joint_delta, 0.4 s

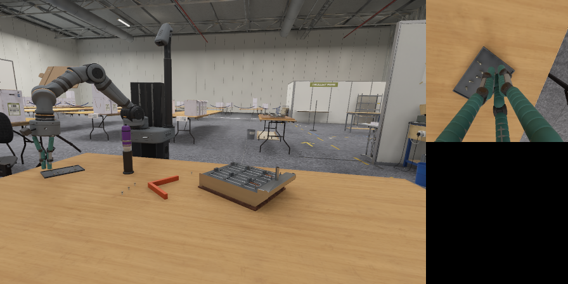R joints -21 44 39 89 -16 56 93, 604 -113 798, 6 -3 -100, 76 -64 6, 10. Torso joints 631. Base. Camera 1300 749 1086, -96 -18 -19, -19 98 2

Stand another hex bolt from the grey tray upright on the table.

R524467487485526552406499
